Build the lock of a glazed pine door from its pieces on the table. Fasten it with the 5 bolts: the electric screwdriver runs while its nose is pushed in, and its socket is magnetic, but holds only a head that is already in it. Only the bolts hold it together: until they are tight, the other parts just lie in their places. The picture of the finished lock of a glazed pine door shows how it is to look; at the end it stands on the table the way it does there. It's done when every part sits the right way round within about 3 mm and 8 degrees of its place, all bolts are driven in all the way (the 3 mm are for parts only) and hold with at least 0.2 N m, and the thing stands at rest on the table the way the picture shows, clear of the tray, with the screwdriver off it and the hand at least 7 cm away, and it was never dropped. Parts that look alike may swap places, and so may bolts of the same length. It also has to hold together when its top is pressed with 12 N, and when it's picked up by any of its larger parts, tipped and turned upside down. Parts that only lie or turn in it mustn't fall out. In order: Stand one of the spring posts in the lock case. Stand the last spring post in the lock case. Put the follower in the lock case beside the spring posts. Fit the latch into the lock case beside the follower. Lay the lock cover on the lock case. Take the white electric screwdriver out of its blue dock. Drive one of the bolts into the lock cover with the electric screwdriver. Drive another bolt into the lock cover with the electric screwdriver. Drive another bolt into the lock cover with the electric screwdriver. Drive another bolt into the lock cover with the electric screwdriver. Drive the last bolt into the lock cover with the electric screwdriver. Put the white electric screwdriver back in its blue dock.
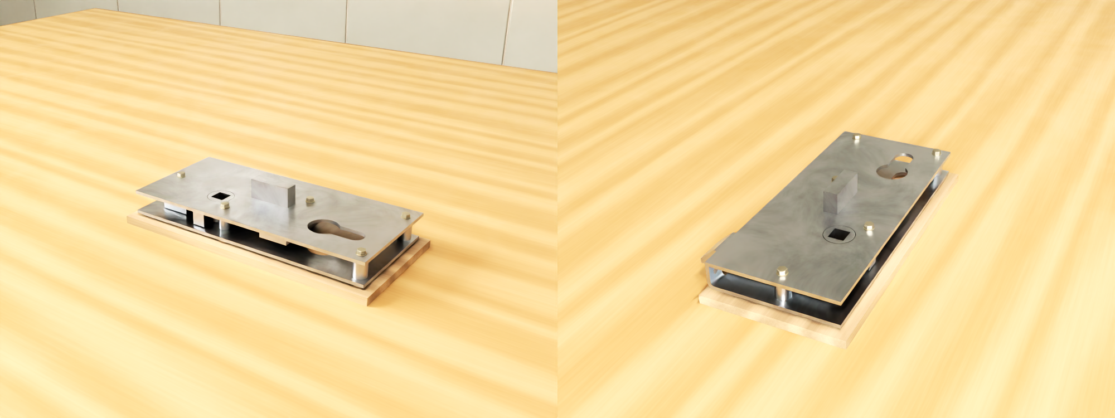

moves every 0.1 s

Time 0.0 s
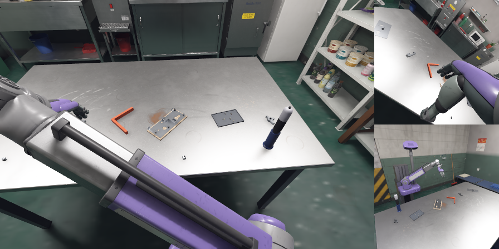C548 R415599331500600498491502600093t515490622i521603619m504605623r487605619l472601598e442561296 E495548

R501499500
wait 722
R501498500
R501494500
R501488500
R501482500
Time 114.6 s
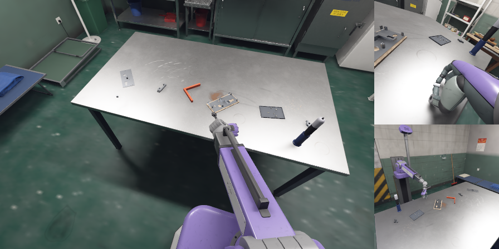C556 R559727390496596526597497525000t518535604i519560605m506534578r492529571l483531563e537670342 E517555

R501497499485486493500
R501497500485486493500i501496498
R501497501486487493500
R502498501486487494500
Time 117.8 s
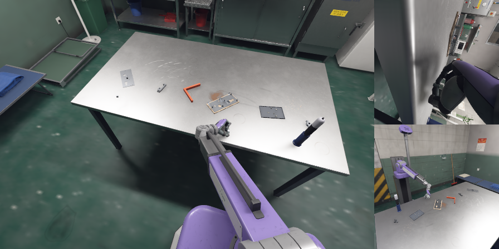C556 R562727389585551487515500599000t518534604i519559604m506534578r492529571l483531563e522685346 E517555

Rt500501500i500499500r500500499
Rt500499500i500501500r500499500l500499500
Rr499500500l499500500
Rt500498500i500501500r500501500l500501500
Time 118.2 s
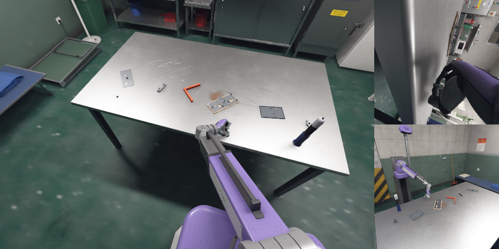C556 R562727389585551487515500599000t518533605i519561604m506534578r492529571l482530563e522685346 E517555

Rt500498500i500501500r500501500l501501500
Rt500495501i499504501l501500500
Rt500493500i499508501m500501503r500500502l500500503
Rt500496499m500501505r500500504l500500504
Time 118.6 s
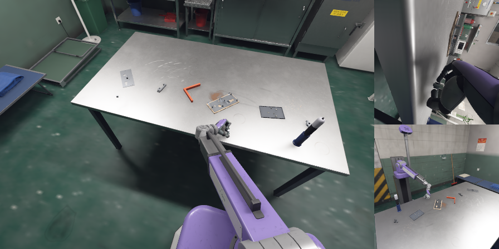C556 R562727389585551487515500599008t518527605i518566605m506534580r492530572l482531564e522685346 E517555

R500499500t499499499i499504500m500501505r500500504l500501506
Rm500501505r499501503
Rm500501503r499501503
Rm500501503l500501502
Rm500501502
hold
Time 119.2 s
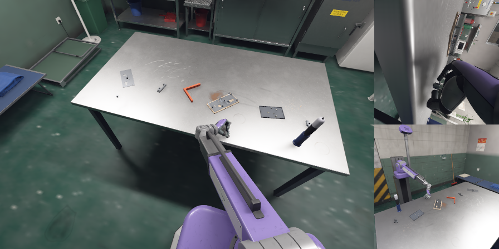C556 R562727389585551487515500599010t517527604i517569605m506536587r491531578l482532570e522685346 E517555

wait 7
R500499499
R498498499
R496497499
R494495501501502501500
R494494501503505503500
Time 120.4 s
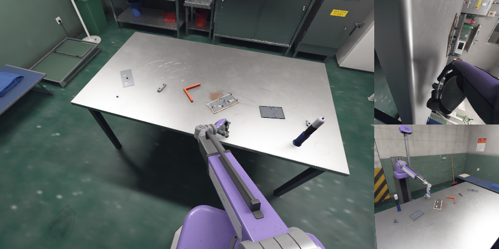C556 R561726389585551487515500599010t517527604i517569605m506536587r491531578l482532570e521684346 E517555

R495493502506508505500
R498494501508510507500
R501495500510513509500
R504495500511514510500
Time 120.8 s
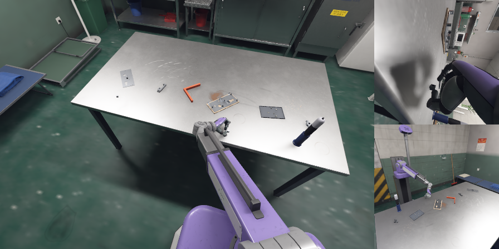C556 R559724390578559482528493596010t517527604i517569605m506536587r491531578l482532570e519681349 E517555

R504495500511515510500
R504495500511516510500
R504495500511516510500
R504495500511516509500
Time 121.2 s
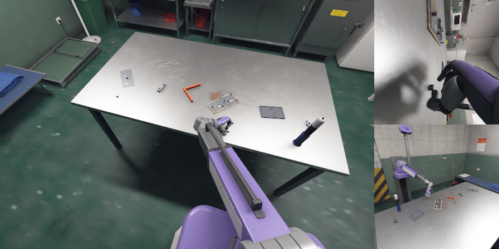C556 R560723390565572477548484586010t517527604i517569605m506536587r491531578l482532570e520677353 E517555

R503496500510516509500
R502496500510516509500
R502495500510517508500
R503495499511517508500
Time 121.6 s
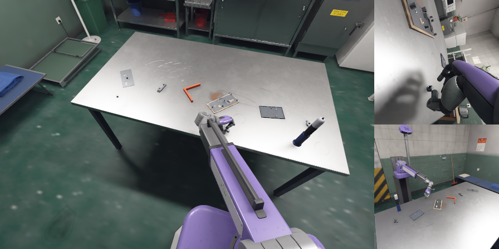C556 R560722390551582474567480572010t517527604i517569605m506536587r491531578l482532570e522674357 E517555

R503496499511517508500
R503496499510517508500
R502495500510517507500
R502495500510518507500
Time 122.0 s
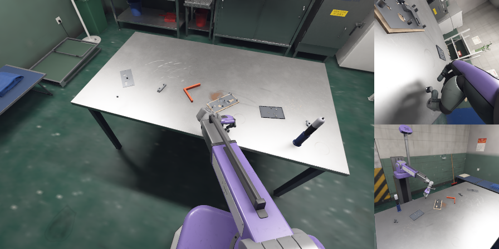C556 R560721390537590476583479552010t517527604i517569605m506536587r491531578l482532570e524671360 E517555

R502496499510518507500
R501496499509518507500
R501496498509518506500
R501496498508519506500
